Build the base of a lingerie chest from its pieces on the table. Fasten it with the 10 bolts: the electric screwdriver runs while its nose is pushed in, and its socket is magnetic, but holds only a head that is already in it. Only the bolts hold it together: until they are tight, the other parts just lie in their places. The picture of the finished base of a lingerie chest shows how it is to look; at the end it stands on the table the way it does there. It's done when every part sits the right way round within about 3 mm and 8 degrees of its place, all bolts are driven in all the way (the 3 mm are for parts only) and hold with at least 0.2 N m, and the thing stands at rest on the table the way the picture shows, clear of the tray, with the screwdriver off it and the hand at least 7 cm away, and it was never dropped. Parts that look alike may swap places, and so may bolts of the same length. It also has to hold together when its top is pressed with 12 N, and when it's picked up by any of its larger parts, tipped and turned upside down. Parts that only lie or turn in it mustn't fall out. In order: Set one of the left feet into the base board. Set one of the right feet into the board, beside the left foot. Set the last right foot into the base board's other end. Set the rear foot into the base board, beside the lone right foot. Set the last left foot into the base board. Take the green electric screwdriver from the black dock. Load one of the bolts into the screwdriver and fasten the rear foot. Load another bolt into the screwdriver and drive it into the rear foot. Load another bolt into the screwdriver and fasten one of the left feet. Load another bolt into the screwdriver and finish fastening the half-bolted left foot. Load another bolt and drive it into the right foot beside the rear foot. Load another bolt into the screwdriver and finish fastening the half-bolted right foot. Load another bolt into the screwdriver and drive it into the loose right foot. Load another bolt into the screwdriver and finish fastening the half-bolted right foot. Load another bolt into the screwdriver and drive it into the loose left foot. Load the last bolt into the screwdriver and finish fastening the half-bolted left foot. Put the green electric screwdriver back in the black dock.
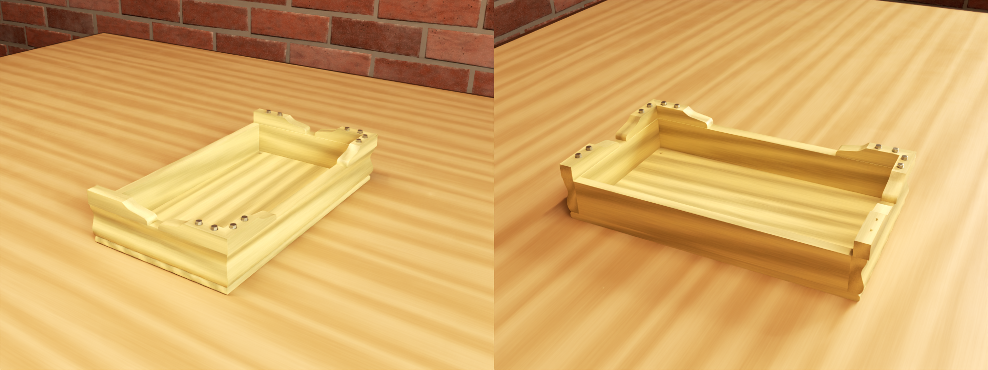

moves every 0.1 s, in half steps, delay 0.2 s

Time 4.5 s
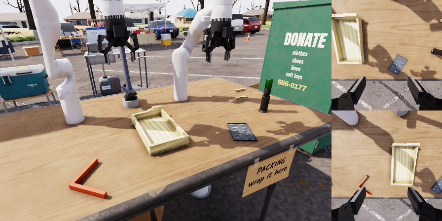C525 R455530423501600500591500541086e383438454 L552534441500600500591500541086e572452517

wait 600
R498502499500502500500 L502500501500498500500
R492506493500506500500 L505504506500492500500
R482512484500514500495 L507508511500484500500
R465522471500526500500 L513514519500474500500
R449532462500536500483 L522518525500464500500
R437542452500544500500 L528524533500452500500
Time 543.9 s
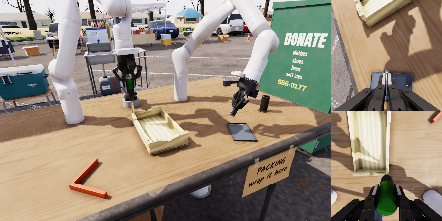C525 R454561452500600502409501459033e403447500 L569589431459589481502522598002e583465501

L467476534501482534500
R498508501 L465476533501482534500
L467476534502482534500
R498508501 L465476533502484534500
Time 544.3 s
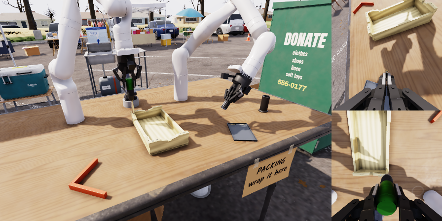C525 R454561452500600502409501459033e403447500 L562584439443578473483520596002e588466511

L467476534503484532500
R497510503 L465476535505486533500
L468478532505486533500
L473480528504490530500e522518525
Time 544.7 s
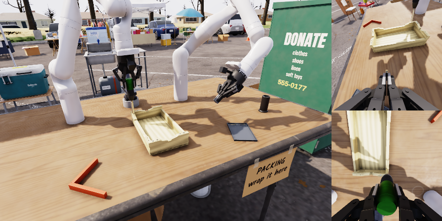C525 R454562452500600503409501459033e404447500 L554578446430564467467513594002e594468521

L479482523503492524500
L483488516504494516500
L489494509503498509500
L497498503501500504500
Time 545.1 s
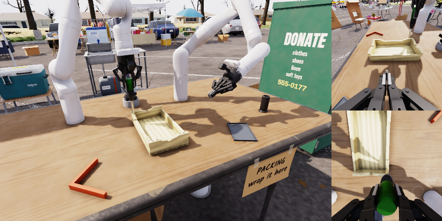C525 R454562452500600502409501459033e403447500 L549574451422550463458503591002e598472526

hold
R498508501
hold
R498508501
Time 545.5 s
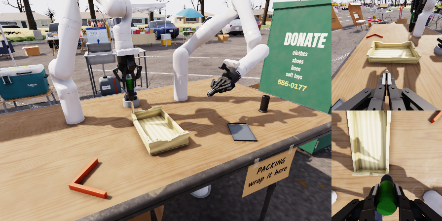C525 R454562452500600502409501459033e403447500 L548573452421548463458501591002e599473527

hold
R498510501
hold
hold
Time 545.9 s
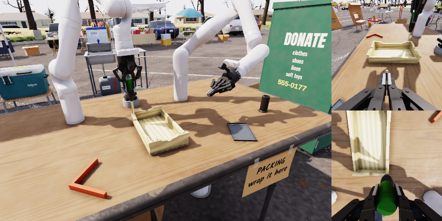C525 R454562452500600502409501459033e404447500 L548574452421548463458501591002e599473527

hold
hold
hold
R497510503
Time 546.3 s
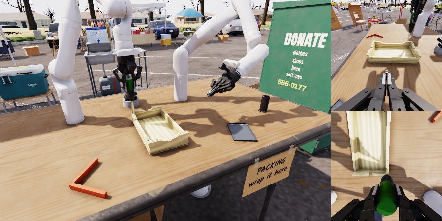C525 R454562452500600503409501459033e404447500 L548574452421548463458501591002e599473527

hold
hold
hold
Re510506509
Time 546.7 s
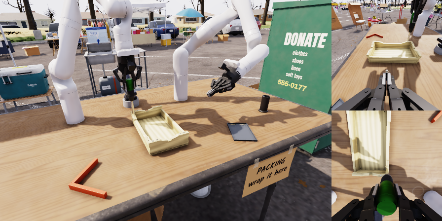C525 R454562452500600502409501459033e404447500 L548574452421548463458501591002e599473527

R496510501
hold
hold
hold
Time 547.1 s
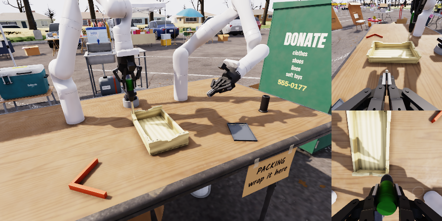C525 R454562452500600503409501459033e404447501 L548574452421548463458501591002e599473527

hold
R497510503
hold
hold
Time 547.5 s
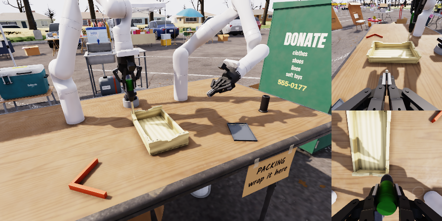C525 R454563452500600503409501459033e404447500 L548574452421548463458501591002e599473527

hold
hold
hold
hold
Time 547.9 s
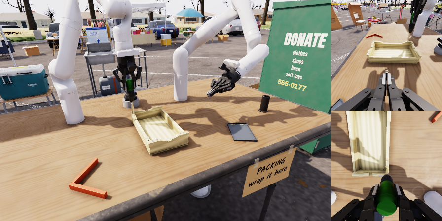C525 R454563452500600502409501459033e404448501 L548574452421548463458501591002e599473527

hold
hold
hold
hold
hold
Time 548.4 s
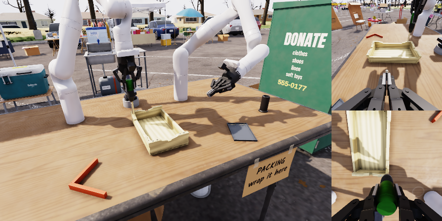C525 R454563452500600502409501459033e404448501 L548574452421548463458501591002e599473527

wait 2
R498506501
R498504501
R497502497502500501500
R496500493505500497500
R494500486512500495500
R491500481515500492500
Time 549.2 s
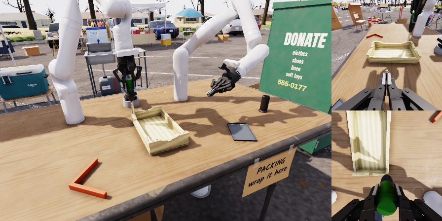C525 R454562452500600504409502459033e404447500 L548574452421548463458501591002e599473527

R486502475519500491500
R485506473522500488500
R485508473524502488500
R485510473522502488500
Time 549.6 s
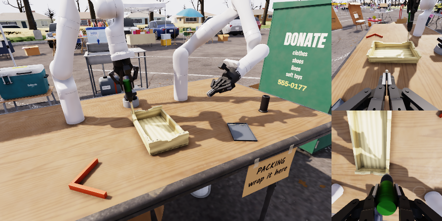C525 R453562448505599514409510459033e405445490 L548574452421548463458501591002e599473527

R485512473522500488500
R485514473524500488500
R486512475520500489500
R490510478517500491500
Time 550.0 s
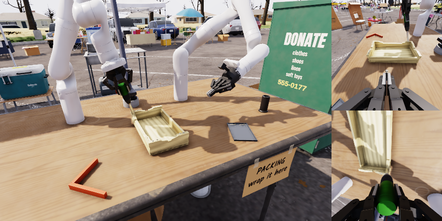C525 R449564441514593535411527463033e412445476 L548574452421548463458501591002e598472527

R491502481513502491500
R491492481510500495500
R503480484504498495500
R516472488497494495500
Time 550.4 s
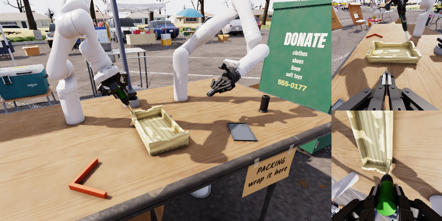C525 R447565436521586546413538468033e420449463 L548574452421548463458501591002e599473527

R539464495492488491500e488492519
R559462499487482488500
R578464504486478483500
R589464508483476480500
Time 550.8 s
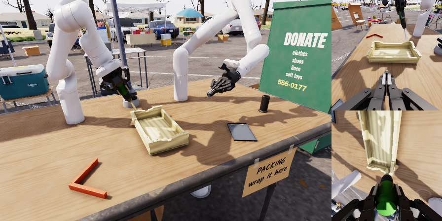C525 R453559434522587545417541461033e418449462 L548574452421548463458501591002e599473527

R597464510482474482500e503500526
R599464512480472482500
R597468512480472482500
R595466509480474482500e513508519
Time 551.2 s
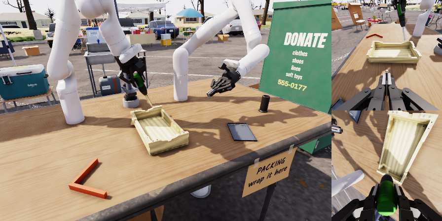C525 R472552436525589538432544442033e417448468 L548574452421548463458501591002e599473527

R595464509480474482500
R597466510480472482500
R598466508480472484500
R597466510479472486500e533520510
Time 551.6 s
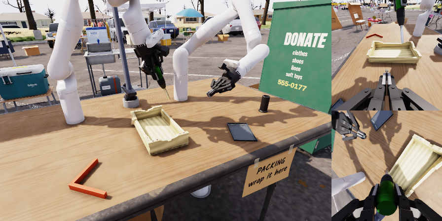C525 R489546438529590532449542425033e420449472 L548574452421548463458501591002e599473527

R595464509479474486500
R593466509479474486500
R585472508481476486500
R575482507484480489500e534524504
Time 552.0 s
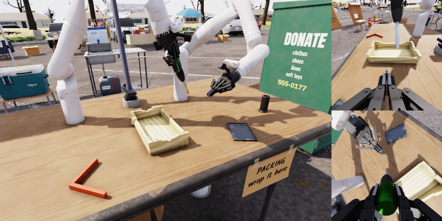C525 R512538441533592523472533410033e427454474 L548574452421548463458501591002e599473527

R556496508490486491500
R538506507493492494500
R520512502
R512512503
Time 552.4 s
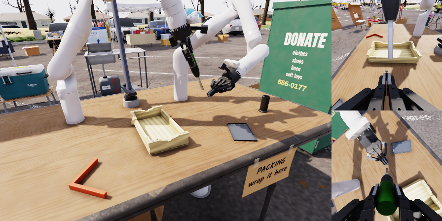C525 R525535443536591519486525404033e434459474 L548574452421548463458501591002e599473527

R504510501
R502506501
hold
hold
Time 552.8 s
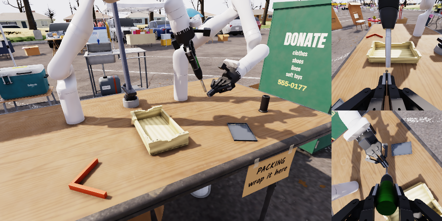C525 R528538443537591518488524404033e436460475 L548574452421548463458501591002e599473527

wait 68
R502498501
R506498502
R512500501
hold
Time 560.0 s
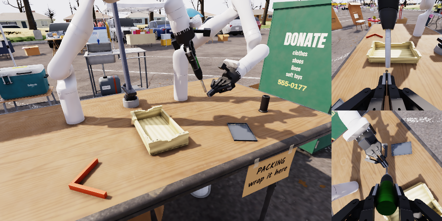C525 R529538443537591518488524404033e436460475 L548574452421548463458501591002e599473527

R504502499
hold
hold
R500500500
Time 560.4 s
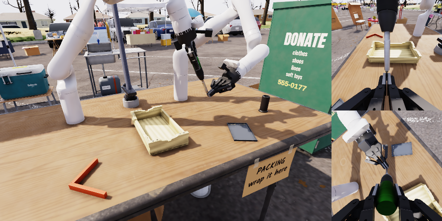C525 R530539444537591518488524404033e437461474 L548574452421548463458501591002e599473527

R502502501
R502502501
R502502501502502501500
R500502500510518503500
R500502500515536505500
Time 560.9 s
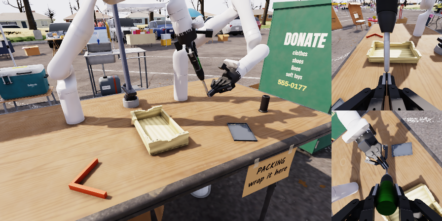C525 R531539444537591518488524404033e438461474 L548574452421548463458501591002e599473527

R499500502517540507500e505506512
R501500502515536506500 L498498501
R502500501515532506500
R500500500515532505500
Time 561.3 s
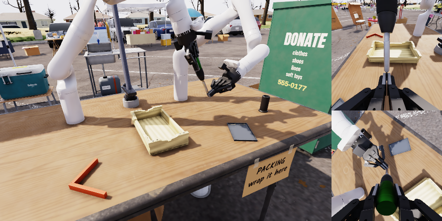C525 R531539444537591519468532411033e438462475 L548574452421548463458501591002e599473527

R501498498513532504500
R500498500513532504500
R500498500513532506500
R500500500513532506500
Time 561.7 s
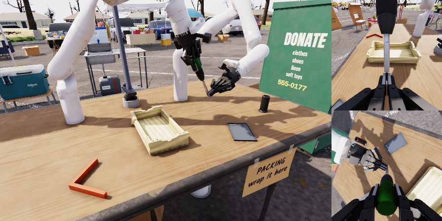C525 R531539444538591520448538423033e438462476 L548574452421548463458501591002e599473527

R501500498515532505500
R501500498515532505500e507506506
R500498500513530506500
R499498502511528505500
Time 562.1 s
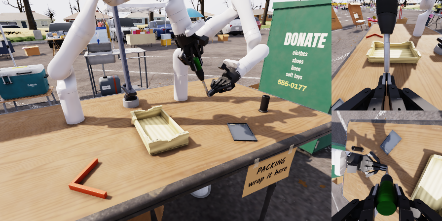C525 R531539444538590520429542444033e439463477 L548574452421548463458501591002e599473527

R500498500508518502500
hold
R500498500
hold
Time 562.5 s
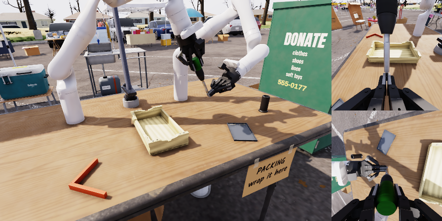C525 R531539444539590520418544463033e439464478 L548574452421548463458501591002e599473527

hold
hold
hold
hold
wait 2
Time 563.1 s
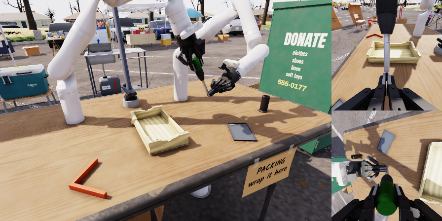C525 R531539444539590520418544463033e439464478 L548573452421548463458501591002e599473527

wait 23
L500500500500500500514
L500500500500500500503
R498498499
R494498498 L506498502
R485498495 L512496503502498501500
R470500497499500502500 L519496506506496500500
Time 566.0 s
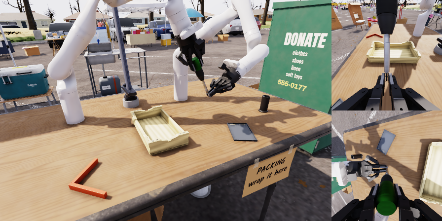C525 R531539444539590520418544463033e439463478 L548573452421548463458501591009e599473527

R452502500496500505500 L520498504515492500500
R436504506495500509500 L525502501525488499500
R418506509494500513500e462474530 L526508497534482499500
R406510514495500515500 L524514495542476498500
